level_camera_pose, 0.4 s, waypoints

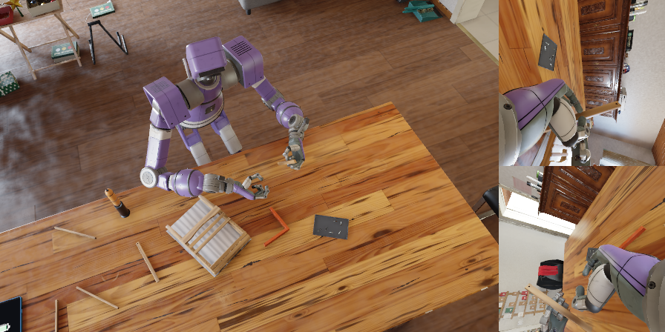R -31 1410 813, 86 -5 51, 46 48 -74, 14, tips 18 27 107, 17 67 108, 6 44 74, -10 40 66. L 57 1381 880, -62 -31 -73, -49 -57 66, 3, tips 18 -34 106, 18 -58 108, 7 -45 63, -10 -43 56. Base. Camera 2397, -6 84 53, 100 7 0
R492852453586495551546548426014t500500500i500500500m500500500r500500500 L514845470438469427451443566003t500500500i500500500m500500500r500500500 B500500500

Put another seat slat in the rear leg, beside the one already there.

R501854459589474538546556432014m500499500r500501499 L513844469440466428453442567000t501495497i501508496
